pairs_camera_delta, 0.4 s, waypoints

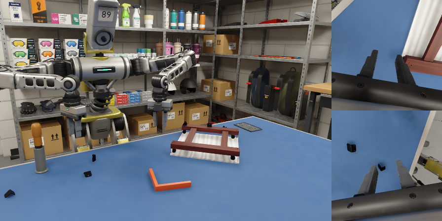R -377 93 1034, -1 96 26, -80 -17 57, 39. L -26 65 1206, 1 95 30, 96 7 -27, 37. Base. Camera 507, 1 -96 -26

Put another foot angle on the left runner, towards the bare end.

R: position x=+48 y=+50 z=+44 rotation rx=-0.2 ry=-9.9 rz=-2.9 | base forward=+0 left=+0 turn_left=+0.0
